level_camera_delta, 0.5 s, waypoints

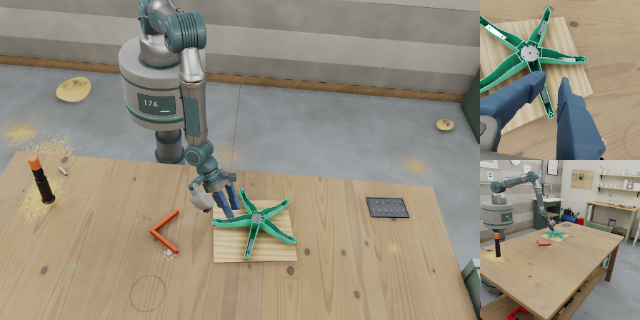R 32 1175 933, 45 82 -35, -52 -8 -85, 26. Base. Camera 1283, 4 70 71, 100 -6 0

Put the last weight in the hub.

R499500500 B495386500
